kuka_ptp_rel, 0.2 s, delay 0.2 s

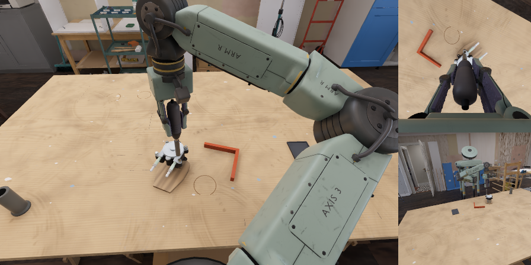R joints 54 107 -63 112 -64 107 -135, 619 43 232, 0 1 -100, -37 93 1, 31. Torso joints 581. Base. Camera 239 -3 556, 73 -3 -68, -4 -100 0

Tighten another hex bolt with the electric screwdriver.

PTP_REL {A1 1.20, A2 1.17, A3 -1.01, A4 0.95, A5 0.73, A6 -1.87, A7 -0.52}
GRIP(14.8)
SET_torso({t1 1.0})
